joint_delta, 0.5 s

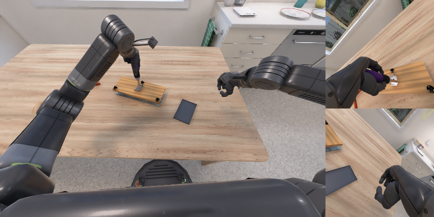R joints 112 76 -110 129 59 -64 61, 433 -299 162, 0 0 -100, 100 0 0, 1, tips 17 35 106, 18 59 107, 6 43 74, -10 40 66, -21 39 60. L joints 71 20 -48 96 35 -103 45, 566 98 202, -5 6 -100, -100 2 5, 22, tips 16 -26 124, 24 -63 124, 5 -64 125, -10 -43 56, -22 -42 51. Torso joints 245. Base. Head -3 53. Camera 106 -6 560, 53 -3 -84, -6 -100 0

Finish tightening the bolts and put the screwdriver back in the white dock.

R500500500500500500500500t500500500i500500500m500500499r500500500l500500500 L501500501500503497498485t496476492i498511497m501510496r500501500l500500500
